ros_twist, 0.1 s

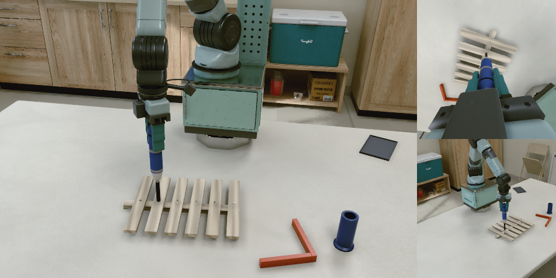R 438 -115 202, 1 0 -100, -82 -57 -1, 32. Camera 1276 149 682, -87 -14 -47, -16 99 1

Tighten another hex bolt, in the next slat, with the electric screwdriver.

twist: {linear: {x: 0.000, y: 0.000, z: 0.000}, angular: {x: 0.00, y: 0.00, z: 0.00}}
gripper: {position: 0.000}
